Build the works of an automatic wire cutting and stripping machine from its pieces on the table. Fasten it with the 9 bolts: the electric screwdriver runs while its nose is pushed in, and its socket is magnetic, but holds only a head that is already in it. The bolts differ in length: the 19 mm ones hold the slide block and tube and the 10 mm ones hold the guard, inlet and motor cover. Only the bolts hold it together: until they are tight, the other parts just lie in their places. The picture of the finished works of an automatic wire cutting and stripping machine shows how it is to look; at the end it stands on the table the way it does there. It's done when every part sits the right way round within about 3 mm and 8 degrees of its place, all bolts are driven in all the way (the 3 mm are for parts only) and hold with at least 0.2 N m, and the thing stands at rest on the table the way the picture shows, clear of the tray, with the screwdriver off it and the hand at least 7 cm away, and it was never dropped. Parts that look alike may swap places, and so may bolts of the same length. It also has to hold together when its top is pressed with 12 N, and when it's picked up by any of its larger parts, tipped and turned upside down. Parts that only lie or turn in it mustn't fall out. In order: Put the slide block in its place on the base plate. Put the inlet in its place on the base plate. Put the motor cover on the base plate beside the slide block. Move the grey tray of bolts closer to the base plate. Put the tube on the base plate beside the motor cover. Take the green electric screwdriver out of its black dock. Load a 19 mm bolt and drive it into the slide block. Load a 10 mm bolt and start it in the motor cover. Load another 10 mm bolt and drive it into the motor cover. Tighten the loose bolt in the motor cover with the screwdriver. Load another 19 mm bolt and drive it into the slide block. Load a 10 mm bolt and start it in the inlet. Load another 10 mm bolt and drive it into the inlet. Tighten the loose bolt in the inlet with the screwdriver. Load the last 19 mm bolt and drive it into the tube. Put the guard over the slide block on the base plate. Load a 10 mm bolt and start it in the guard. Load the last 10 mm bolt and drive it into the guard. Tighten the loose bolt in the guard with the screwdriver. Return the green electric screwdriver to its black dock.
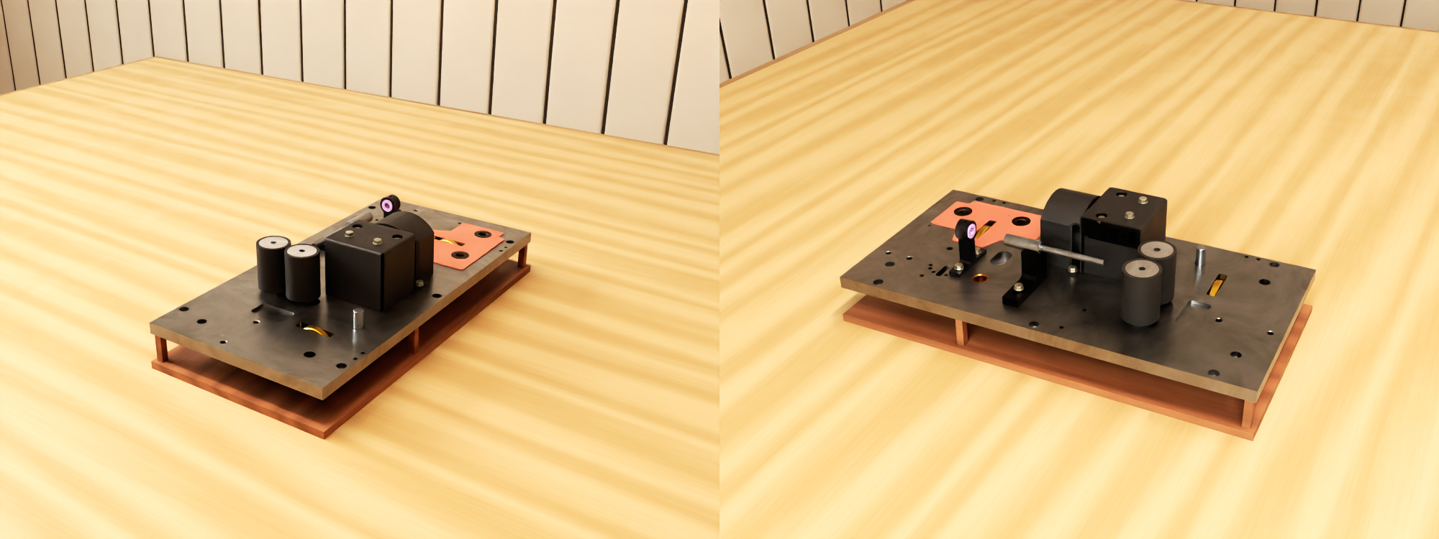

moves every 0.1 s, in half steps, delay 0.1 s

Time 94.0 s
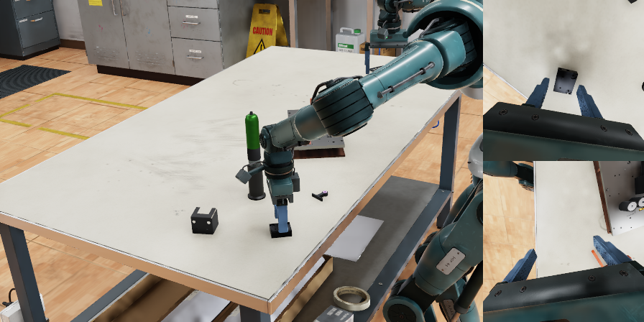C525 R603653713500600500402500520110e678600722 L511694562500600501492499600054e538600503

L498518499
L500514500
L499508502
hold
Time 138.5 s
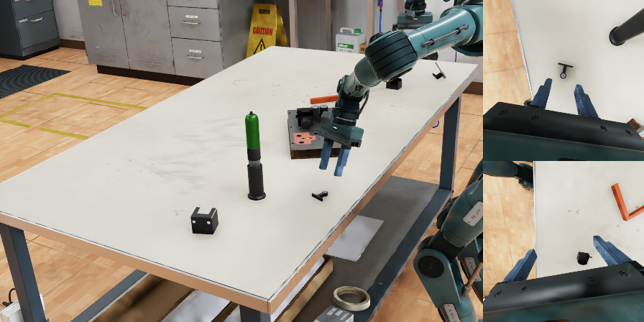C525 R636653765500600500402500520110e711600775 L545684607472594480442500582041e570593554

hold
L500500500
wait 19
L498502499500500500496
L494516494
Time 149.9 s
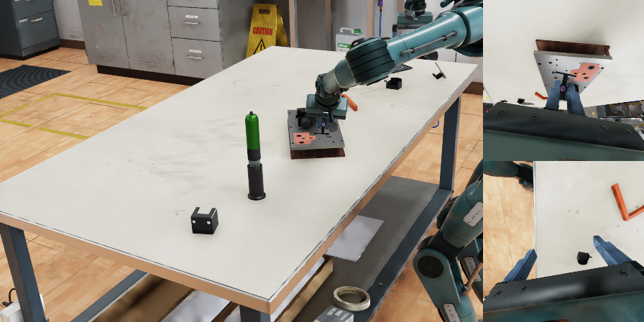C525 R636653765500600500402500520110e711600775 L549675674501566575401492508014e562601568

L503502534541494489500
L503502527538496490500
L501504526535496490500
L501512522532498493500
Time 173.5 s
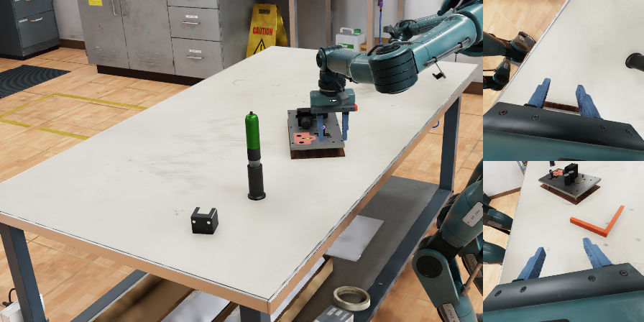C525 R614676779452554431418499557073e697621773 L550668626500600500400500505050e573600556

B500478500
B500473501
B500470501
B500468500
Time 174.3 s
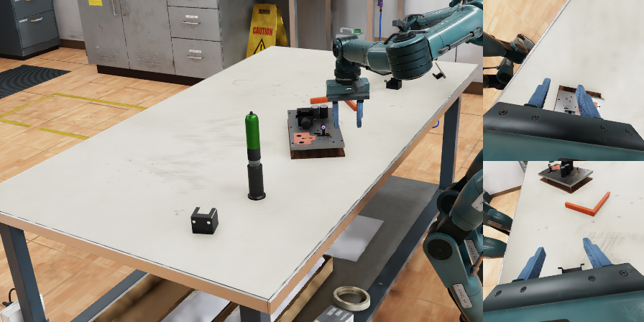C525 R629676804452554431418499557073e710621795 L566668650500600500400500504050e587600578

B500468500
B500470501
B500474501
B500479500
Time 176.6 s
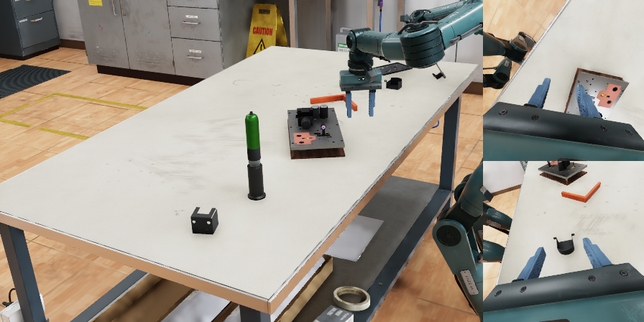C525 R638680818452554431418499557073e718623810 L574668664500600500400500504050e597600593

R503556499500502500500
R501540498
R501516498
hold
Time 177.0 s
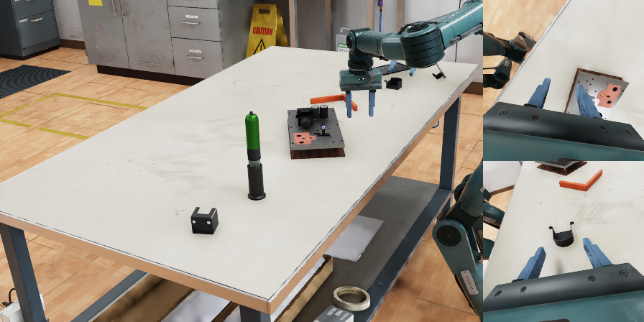C525 R638688818451554431418499557073e715627808 L574668664500600500400500504050e597600593

R500500500
hold
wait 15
R498504496500500500497
R489510487
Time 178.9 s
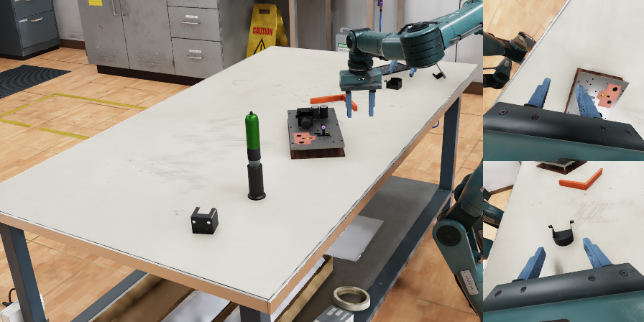C525 R638688818451554432418499558073e715627808 L574668664500600500400500504050e597600593

R483518477499500502493
R477522471
R479522472498502499497
R483518477
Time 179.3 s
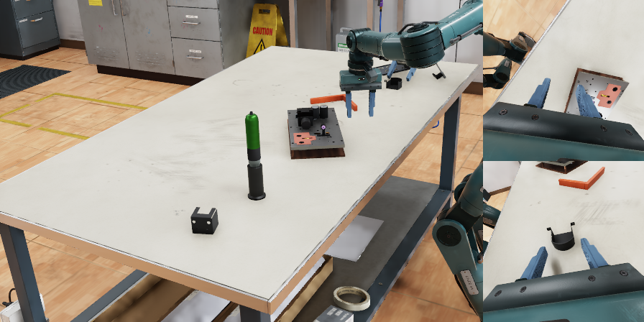C525 R634693812451553431418499558062e713630806 L574668664500600500400500504050e597600593

R488514484500500500497
R491512488
R493510492
hold
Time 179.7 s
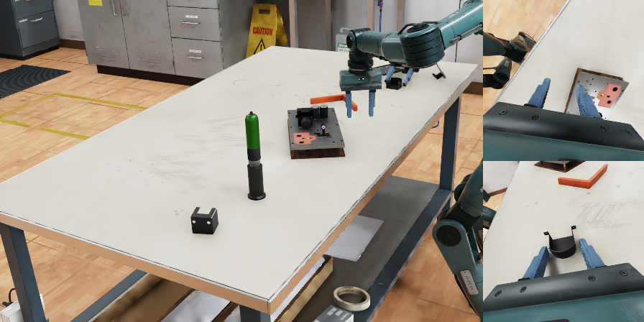C525 R632695809451553431418499558059e712632805 L574668664500600500400500504050e597600593

hold
R500500500500500500460
R500500500500500500460
R498500499500500500460
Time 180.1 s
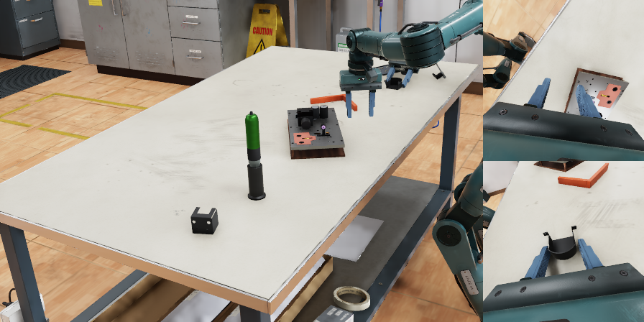C525 R632696809451553431418500558047e712632805 L574668664500600500400500504050e597600593

R500500500500500500490
R500500500500500500490
R500500500500500500490
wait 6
R501500503
hold
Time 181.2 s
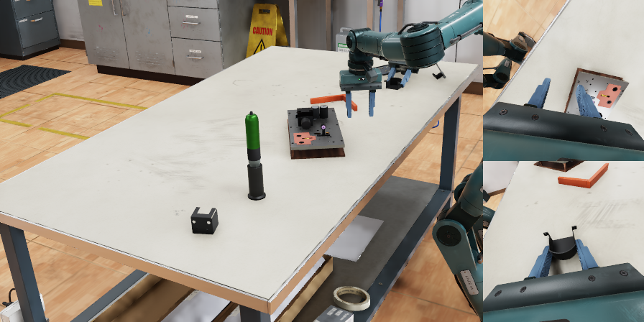C525 R632696809451553431418500558046e711632805 L574668664500600500400500504050e597600593

R500500500
hold
hold
hold
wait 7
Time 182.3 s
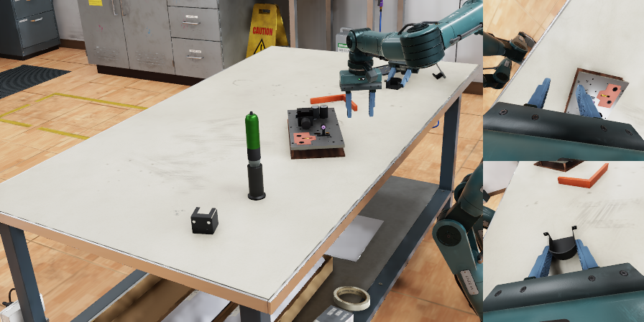C525 R632696809451553431418500558046e711632805 L574668664500600500400500504050e597600593

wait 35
R500490500
R500470500
R500456500499502497500
R498452496497504494500
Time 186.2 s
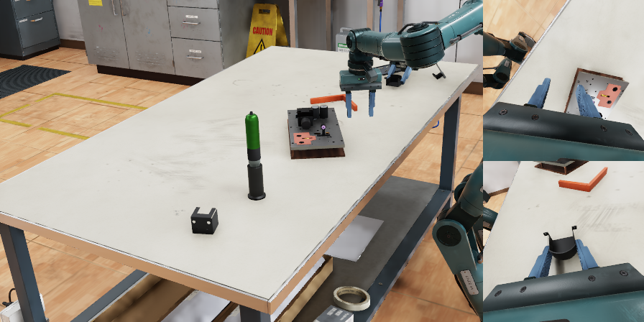C525 R632690809451554431419500558046e715629807 L574668664500600500400500504050e597600593

R487452490490512481500
R474454481482522460500
R466456471476530445500
R462460466475536439500
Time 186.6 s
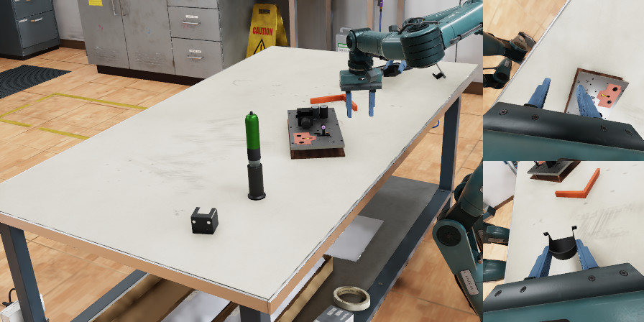C525 R627680805456558432432528568046e715624810 L574668664500600500400500504050e597600593

R458464465476538438500
R455466463478540437500
R453464462481542436500
R454464464483544437500
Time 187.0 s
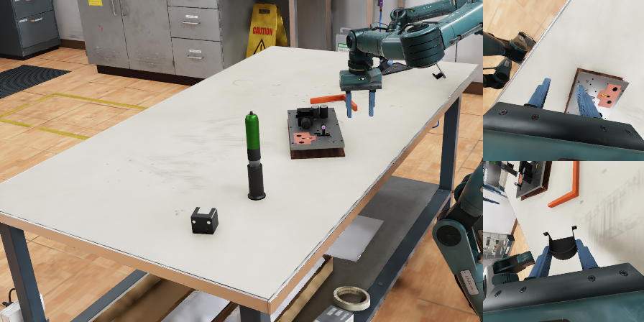C525 R618672797465566434476562575046e707618812 L574668664500600500400500504050e596600593

R455468463485544438500
R454472464485546438500
R452472463486548439500
R452472463490550441500e434468490
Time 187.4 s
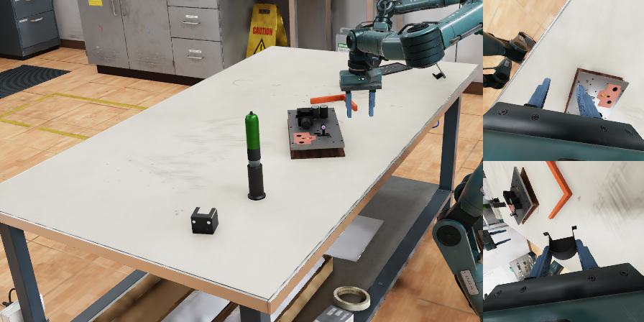C525 R608666788476573436532568566046e694614811 L574668664500600500400500504050e596600593

R452474463493550440500
R452476463494550441500
R454480464496552442500
R452480468499554442500
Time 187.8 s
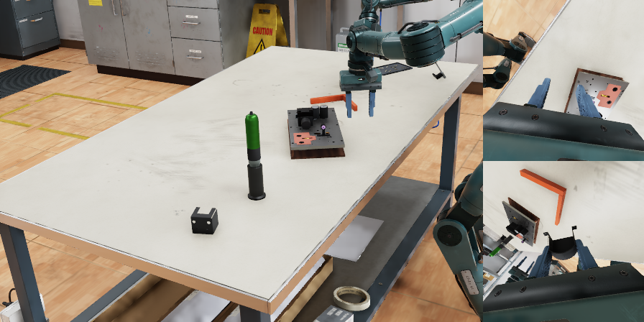C525 R597660780486579440579545541046e679607807 L574668664500600500400500504050e596599593

R456484468500554444500
R459488467500552447500
R468496472503544455500
R475506479504532468500
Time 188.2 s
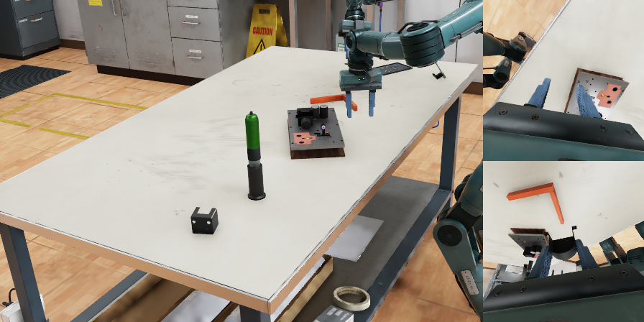C525 R588658773497583445600506504046e665602798 L574668664500600500400500504050e596599593

R484510488504520481500
hold
R500500500498502499500
hold
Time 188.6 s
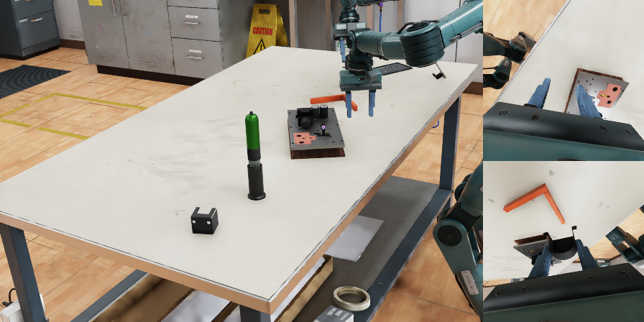C525 R586659772498584445600501498046e661602795 L574668664500600500400500504050e596599593

hold
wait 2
B500502500
B500505500
R498500499 B500508500
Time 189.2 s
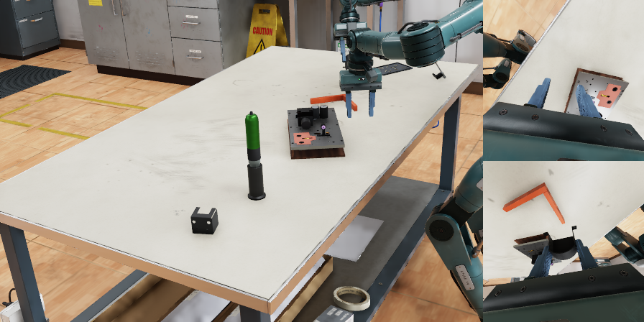C525 R586659771498584445600501498046e661602794 L574668663500600500400500504050e596599593

B500511500
B500515500
B500519500
B500522500
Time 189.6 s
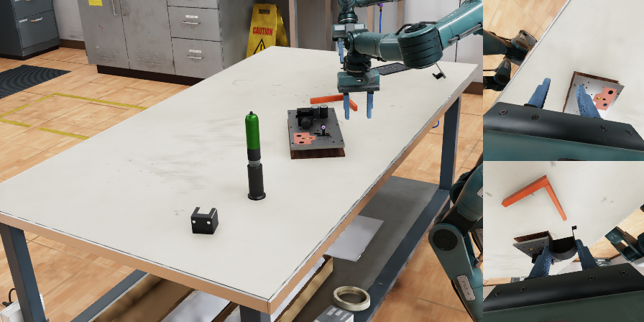C525 R583659767498584445600501498046e657602788 L571668659500600500400500504050e593599587

B500524500
B500527500
B500530500
B501532500
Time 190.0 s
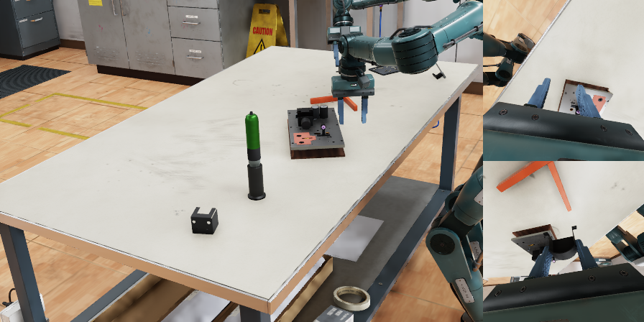C525 R577659756498584445600501498046e651602778 L564668648500600500400500504050e587599577

B501534499
B500535499
B500536500
B500537500
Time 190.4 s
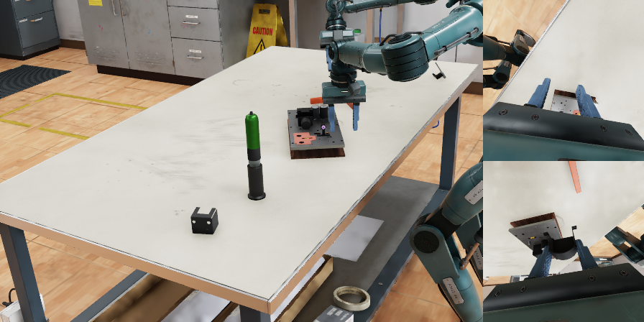C525 R569659745498584445600501498046e643602766 L557668637500600500400500504050e578599565

B500538500
B500539500
B500539500
B500538500
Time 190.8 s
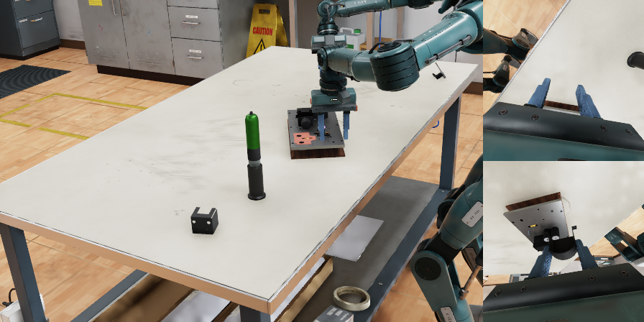C525 R559659728498584445600501498046e634602751 L547668621500600500400500504050e569599550

B500538500
B501537500
B501535500
B500534500
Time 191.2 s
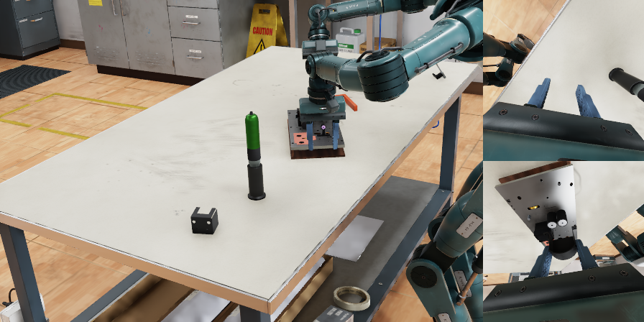C525 R552659716498584445600501498046e625602738 L539668609500600500400500504050e561599537

B500532499
B500529499
B500527500
B500525500
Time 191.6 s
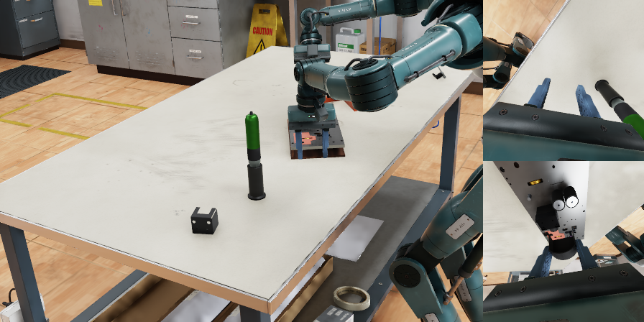C525 R544659704498584445600501498046e619602726 L531668596500600500400500504050e554599526

B500522500
B500518500
B500515500
B500512500
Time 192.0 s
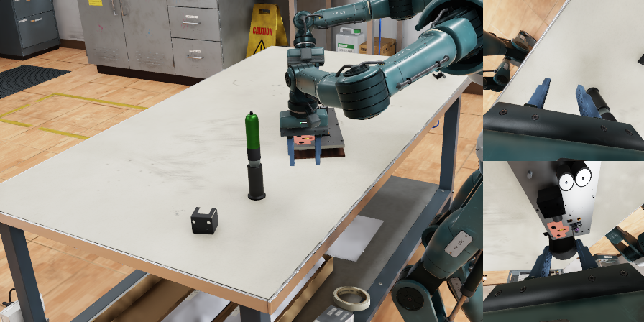C525 R540659697498584445600501498046e614602719 L527668589500600500400500504050e549599518

B500509500
B500505500
hold
hold
